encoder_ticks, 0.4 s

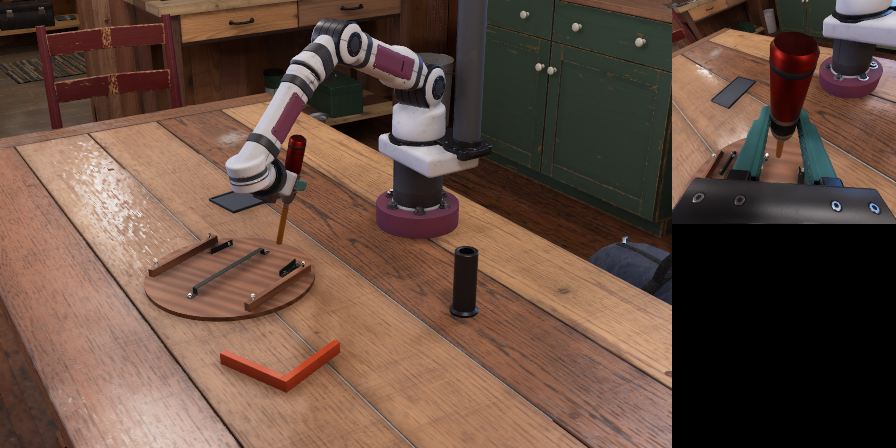R joints -24 58 71 -83 149 -63, 311 46 932, -63 -66 -42, -61 75 -25, 30. Camera 964 1347 1509, -45 -79 -41, -86 50 -2
1774,2703,2857,1100,3744,1326,30

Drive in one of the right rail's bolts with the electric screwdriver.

1790,2653,2886,1223,3659,1263,0
